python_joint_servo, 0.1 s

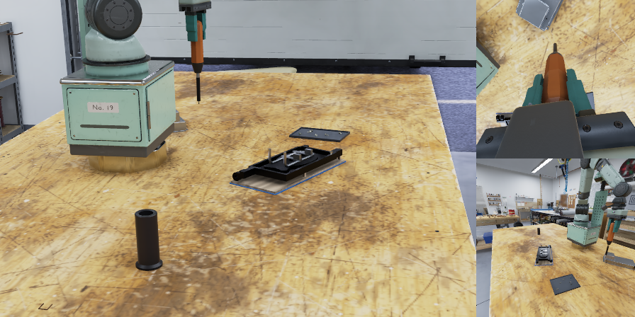R joints -33 21 47 124 -23 43 -67, 110 324 275, 0 0 -100, 31 95 0, 32. Camera 637 -1728 570, -19 94 -30, 98 19 -2
arm.servo_j([-0.578, 0.370, 0.813, 2.172, -0.397, 0.751, -1.168])
arm.gripper.move(0.032)

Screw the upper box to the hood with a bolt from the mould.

arm.servo_j([-0.692, 0.381, 0.818, 2.196, -0.423, 0.725, -1.062])
arm.gripper.move(0.001)
